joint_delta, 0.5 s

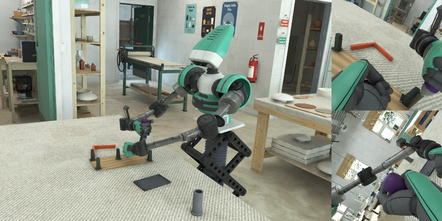R joints 45 24 -44 72 137 -83 1, 416 10 184, -85 51 12, 51 86 2, 0, tips 35 63 103, 20 35 71, 5 37 69, -9 33 63, -22 32 60. L joints 69 24 -78 49 141 -64 -28, 534 9 57, -62 -60 -51, -70 71 1, 0, tips 21 -44 81, 17 -47 124, 6 -43 74, -10 -40 66, -22 -39 60. Torso joints 228. Base. Camera 1165 1436 686, -48 -84 -25, -88 48 5

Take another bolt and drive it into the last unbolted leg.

R501492499479500490488500t499502499i502510484m500510490r498511492l500510488 L501496500493500497499500t500500500i500498501m500500500r500500500 B500500500
